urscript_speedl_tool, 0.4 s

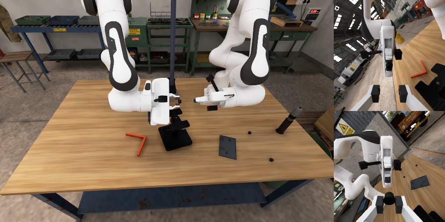R 49 425 506, 100 4 6, 2 70 -71, 19. L 140 421 513, -100 7 -7, 0 71 70, 32. Camera 770, 1 69 72, 100 -1 0

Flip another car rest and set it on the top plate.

speedl(in_tool([0.005, -0.003, 0.023, 0.03, 0.03, 0.02]), a=5) # right
rq_move(206) # right
speedl(in_tool([-0.003, -0.008, 0.008, 0.05, 0.06, 0.01]), a=5) # left
rq_move(155) # left
